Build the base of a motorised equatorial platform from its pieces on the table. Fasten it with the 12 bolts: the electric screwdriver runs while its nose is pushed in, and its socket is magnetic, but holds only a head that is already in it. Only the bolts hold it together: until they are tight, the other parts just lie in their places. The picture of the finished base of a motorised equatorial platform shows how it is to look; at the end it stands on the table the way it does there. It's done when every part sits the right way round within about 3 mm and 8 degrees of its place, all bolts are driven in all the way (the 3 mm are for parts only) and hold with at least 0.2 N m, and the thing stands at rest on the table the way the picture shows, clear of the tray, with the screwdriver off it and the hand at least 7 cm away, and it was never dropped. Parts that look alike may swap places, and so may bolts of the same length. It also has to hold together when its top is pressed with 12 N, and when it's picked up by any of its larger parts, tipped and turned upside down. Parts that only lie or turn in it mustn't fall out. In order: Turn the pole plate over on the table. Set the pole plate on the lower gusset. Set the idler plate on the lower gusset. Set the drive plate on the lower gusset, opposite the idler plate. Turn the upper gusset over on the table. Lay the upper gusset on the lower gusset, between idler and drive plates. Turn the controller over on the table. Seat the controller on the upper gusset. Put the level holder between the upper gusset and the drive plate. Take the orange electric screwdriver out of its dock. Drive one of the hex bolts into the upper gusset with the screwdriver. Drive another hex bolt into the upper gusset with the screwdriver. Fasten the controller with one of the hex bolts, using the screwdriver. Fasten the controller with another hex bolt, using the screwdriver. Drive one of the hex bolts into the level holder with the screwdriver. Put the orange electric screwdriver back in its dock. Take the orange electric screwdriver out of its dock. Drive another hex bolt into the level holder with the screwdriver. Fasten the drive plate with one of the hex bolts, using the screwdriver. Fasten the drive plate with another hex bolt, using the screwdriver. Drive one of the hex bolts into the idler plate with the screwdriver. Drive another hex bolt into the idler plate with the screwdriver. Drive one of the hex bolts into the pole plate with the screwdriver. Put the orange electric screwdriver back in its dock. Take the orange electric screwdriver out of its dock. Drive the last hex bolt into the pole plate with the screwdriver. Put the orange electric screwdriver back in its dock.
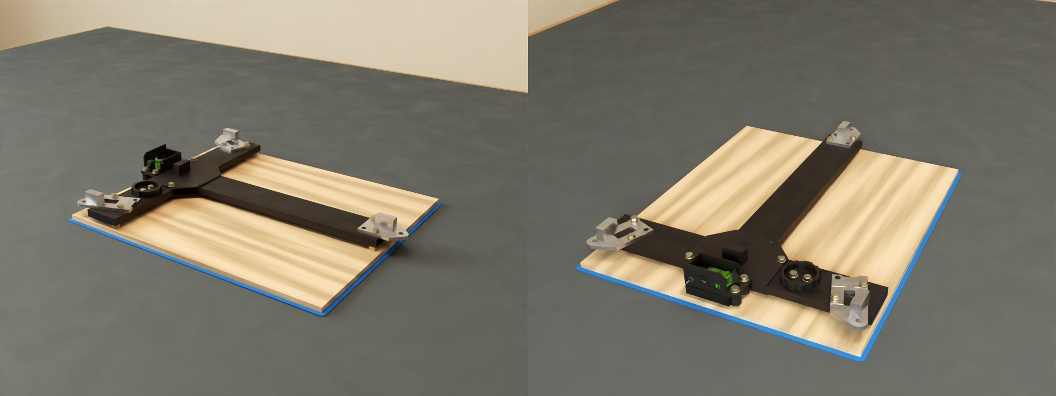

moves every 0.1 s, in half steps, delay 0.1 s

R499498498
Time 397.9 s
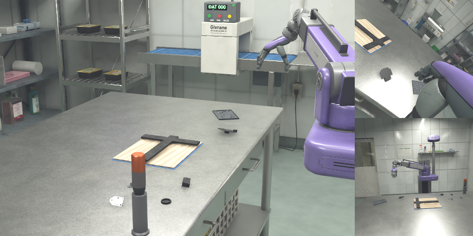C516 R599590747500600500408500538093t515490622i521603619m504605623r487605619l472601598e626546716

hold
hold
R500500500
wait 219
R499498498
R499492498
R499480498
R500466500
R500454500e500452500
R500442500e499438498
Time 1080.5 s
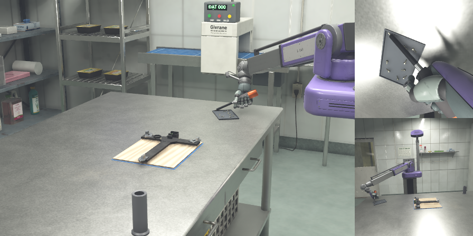C516 R575646809480515403505599514000t536565602i519531574m505529574r492525570l479527569e595604830

R502498499
Rm500499499
hold
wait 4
Rl503501482
hold
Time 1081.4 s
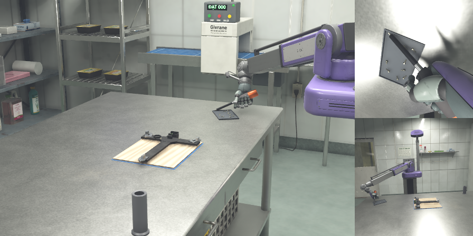C516 R575646809480515403505599514000t536565601i519531574m506528574r492525570l479527569e595604830

hold
Rm500500499
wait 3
Rt497503499m500501499
hold
Ri500499496
hold
Rr500503482
Ri501499496
hold
hold
Rm500500498
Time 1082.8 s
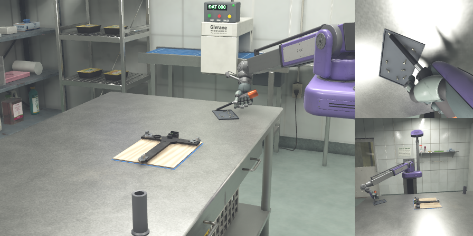C516 R575646809480515403505599514000t536565602i519531574m505529574r492525570l479527569e595604830

hold
hold
Rm500499499
hold
Rt499503499
hold
hold
Rt498503498i501499496l504501482
hold
hold
Rm500500499
hold
hold
hold
hold
hold
Rm500501499
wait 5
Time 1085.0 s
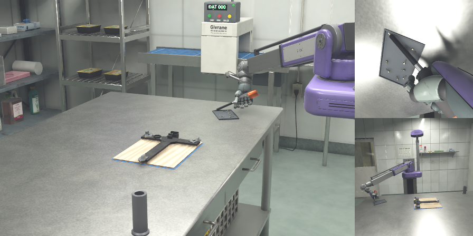C516 R575646809480515403505599514000t536565602i519531573m505529574r492525570l479527569e595604830

Rm500500499l503500482
hold
hold
Rr500503483
Rm500499499
hold
hold
Rt498502498l504501482
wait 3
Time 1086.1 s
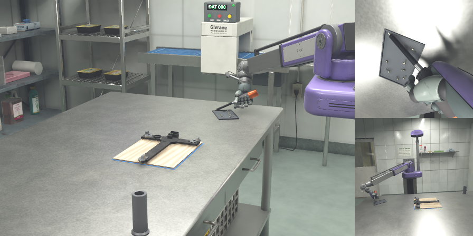C516 R575646809480515403505599514000t536565601i519531573m505529574r492525570l479527569e595604830

hold
hold
Rt498502500
hold
hold
Rm500500499
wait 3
Rm500501498
hold
Rt498503498
Rm500500499
hold
Rl503501482
hold
R497486495
R493474486
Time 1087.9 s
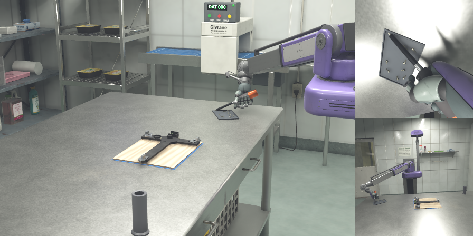C516 R575646809480515403505599514000t536565601i519531573m505529574r492525570l479527569e595604830

R480466463500506496500
R463466436500514491500t499503499
R450470418498518487500
R444474414498518486500
R442476415498518486500
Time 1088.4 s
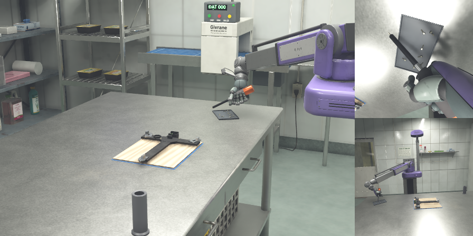C516 R566639795471515405514598512000t536565602i519531573m505529574r492525570l479527569e590597817

R439476414496520486500m500499499
R441476417496518486500
R442476419495518485500
R442476419495518485500
R440476416493518486500
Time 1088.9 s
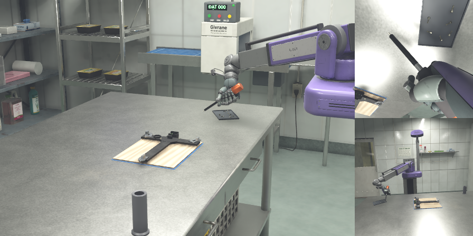C516 R549633773458517411529596504000t537565602i519531573m505528574r492525570l479527569e579591795

R440476416493516486500
R437474419493516486500
R435474420492516484500
R436478422492516484500
R434480423490516485500
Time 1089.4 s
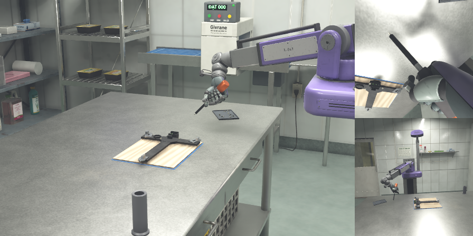C516 R532627750448518417542591493000t537565602i519531573m505528574r492525570l479527569e566586775

R431480420490516483500m501500499
R430480423491516482500t498503498l504501482
R431478424490516483500
R432478426490516483500m500501499
R429480425489516481500
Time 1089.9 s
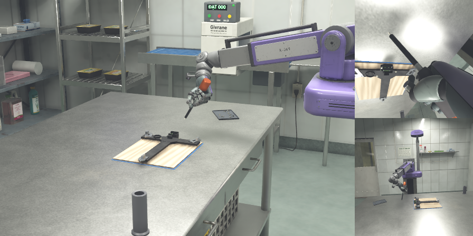C516 R513622730439520423554581478000t536566601i519531573m506528574r492525570l479527569e551582757

R429480425488516479500
R430480427488516479500
R427484431486516480500m499500499
R424492432485516478500
R432504446488514479500t497502499
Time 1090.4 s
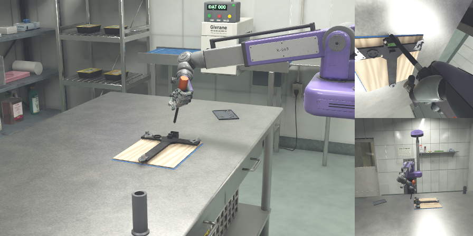C516 R493618710432524430564566461000t536566601i519531573m506529574r492525570l479527569e534580742

R450514464489512481500
R471522481492508488500
R488526493i501500497
R499518498l503500482
R503506501
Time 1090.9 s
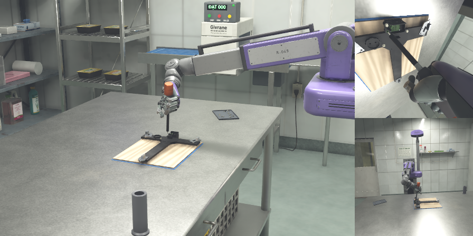C516 R483624703430527434568556452000t536565601i519532574m505529574r492525570l479527569e522586736

Rm500499499
hold
hold
Rm501500499
Ri500499496
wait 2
Rl504501482
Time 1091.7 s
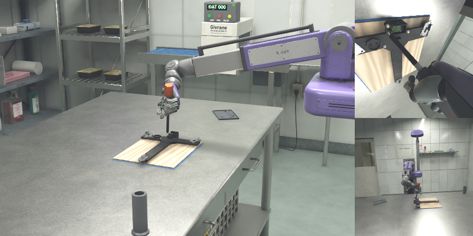C516 R483625703430527434567556452000t536565601i519532573m506529574r492525570l479527569e522587736

Rt499502499
hold
Ri501499497
Rm499500499
Rr499503483
hold
hold
Rm500501499
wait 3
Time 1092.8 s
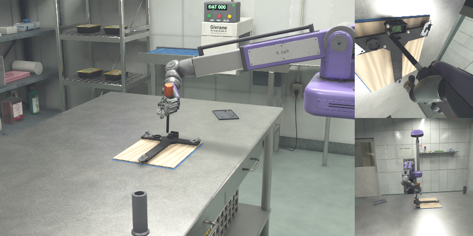C516 R483625703430527434567556452000t536565601i519532574m505529574r491525570l479527569e522587736

Rl503501482
hold
Rm501500499r500503482
hold
Rt498503499
Rm500499499
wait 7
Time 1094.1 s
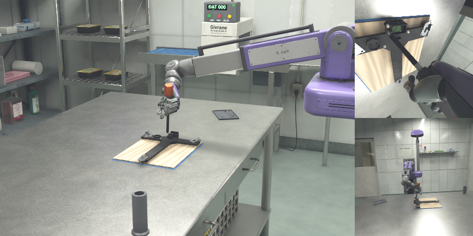C516 R483624703430527434567556452000t536565602i519532574m506529574r492525570l479527569e522587736

hold
hold
Rr500503483
Rm499500499
hold
Ri501498496m500501499
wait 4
Ri501499496
Rl504501482
R502502499501500497500m500500499
R499506498
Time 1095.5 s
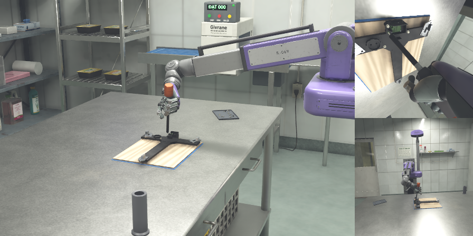C516 R483624703430527434567556452000t536565602i519531574m505529574r492525570l479527569e522587736

R500504500
R503502501m500499499
hold
R503500496
hold
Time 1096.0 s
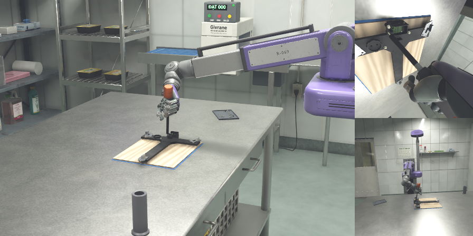C516 R483626703431528434568556452000t536565602i519531574m505529574r492525570l479527569e522588736

R502500499497500499500i500500496
R501496506491500500500
R501492515486500498500
R500492524479500497500l503501482
R500492529474500497500
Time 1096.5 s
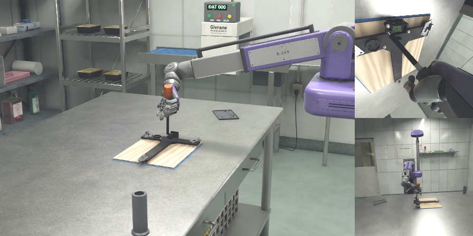C516 R482626703431525432568552449000t536565602i519532573m505528574r492525570l479527569e521589738

R499492529476500496500
R499494527479500497500
R500498518487500500500m500501498
Ri501499497
R503496501t498502499
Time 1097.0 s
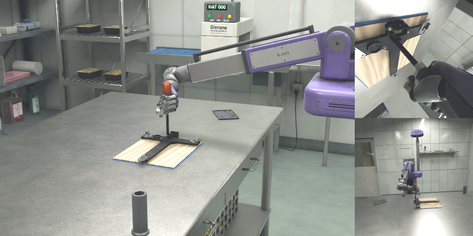C516 R481624710431514429570540440000t536565602i519532573m505529574r492525570l479527569e519596748

Rm500500499
hold
hold
hold
hold
hold
Ri501499496
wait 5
Rm500499499
hold
Rl504501482
hold
Rr501503483
hold
hold
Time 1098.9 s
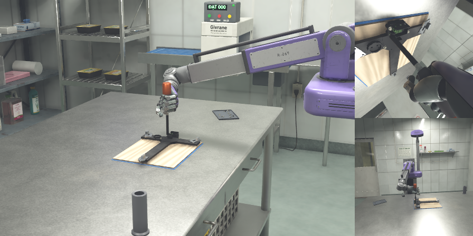C516 R482624710431513429570540440000t536565602i519532574m505528574r492525570l479527569e519596748

Rm501500499
Rr500503483
hold
hold
Rm500501499
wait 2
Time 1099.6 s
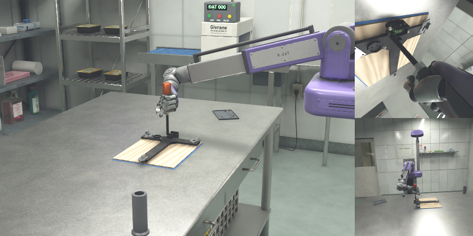C516 R482624710431513429570540440000t536565602i519532574m506529574r492526570l479527569e519596749

Rm499500499r499503483
Rl503500482
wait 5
Rt498502498
hold
hold
Rr500503483
Rl504501482
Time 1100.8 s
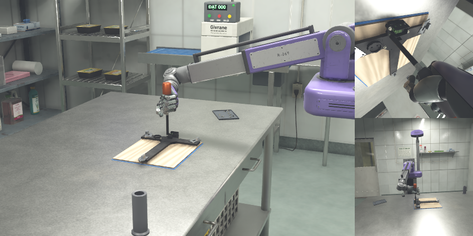C516 R482624710431513429570540440000t536566601i519532574m505529574r491525570l479527569e519596749

Rt498502500m501499499
hold
hold
Rm500500499
hold
hold
Ri501498496
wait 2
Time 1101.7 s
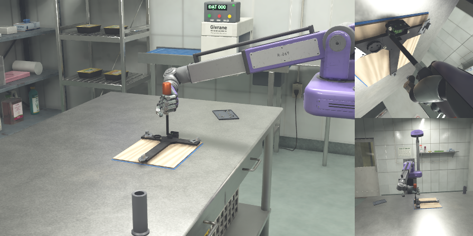C516 R482624710431513429570540440000t536565602i519531574m506528574r492525570l479527569e519596749

R502498499i501499496
R499500498
R498500496
R502498495m499501499
R505498496r500503483
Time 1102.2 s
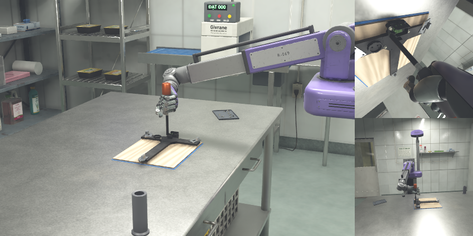C516 R481624709431514429570540440000t536565602i519531574m506528574r492525570l479527569e518596748

R506500499
R505500502
R504500503l503501483
R501500506
R498500505m501500499
